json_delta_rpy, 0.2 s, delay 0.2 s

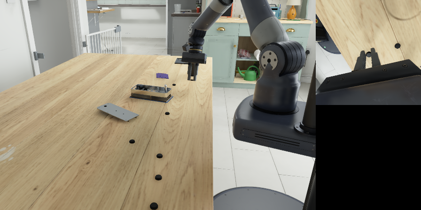R 452 -200 49, -4 27 -96, 99 12 0, 17. Base. Camera -5 991 429, 44 -81 -38, -88 -47 0

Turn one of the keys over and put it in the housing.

{"arm": {"position": {"x": -5.5, "y": 28.7, "z": 1.0}, "rotation": {"roll": 8.0, "pitch": 1.0, "yaw": 0.1}, "grip": 0.13}}
